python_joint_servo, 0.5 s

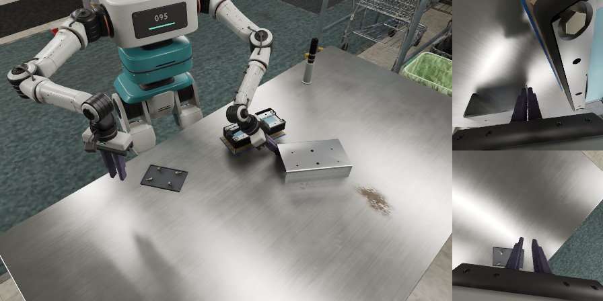R joints 79 52 -74 84 -97 96 -101, 519 -339 915, 1 0 -100, -74 -67 0, 22. L joints 78 15 -108 66 54 -89 -52, 586 246 782, 25 59 -76, -92 40 1, 4. Torso joints 353. Base. Camera 1315 -436 1745, -61 37 -70, 51 86 1
right.servo_j([1.379, 0.914, -1.299, 1.475, -1.701, 1.674, -1.766])
right.gripper.move(0.022)
left.servo_j([1.353, 0.258, -1.893, 1.160, 0.936, -1.555, -0.902])
left.gripper.move(0.004)
torso.move(0.353)
base.move(0.000, 0.000, 0.000)

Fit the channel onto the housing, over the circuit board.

right.servo_j([1.385, 0.915, -1.296, 1.476, -1.698, 1.681, -1.765])
left.servo_j([1.367, 0.128, -1.923, 1.252, 0.887, -1.541, -0.929])
left.gripper.move(0.000)
torso.move(0.350)
